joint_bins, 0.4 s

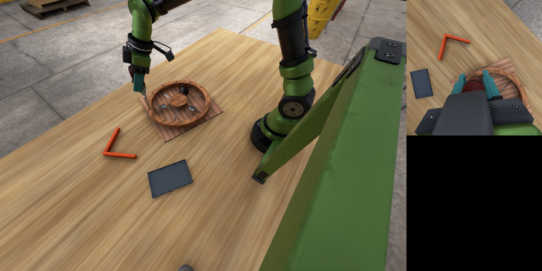R joints -5 27 22 85 -11 57 -52, 479 240 201, 23 34 -91, 85 -53 2, 39. Camera 23 444 534, 34 -44 -83, -79 -61 0

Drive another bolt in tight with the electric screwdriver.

128 128 128 129 128 127 129 80
